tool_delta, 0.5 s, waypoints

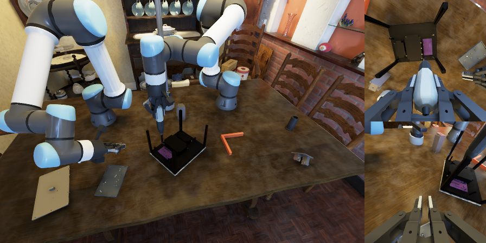R -286 570 487, 45 61 65, 88 -18 -44, 10. L -101 435 562, -1 100 0, -75 -1 -67, 32. Camera 1446, 0 66 76, 100 0 0

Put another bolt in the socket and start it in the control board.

R467506494518466481500 L502500505500500500490
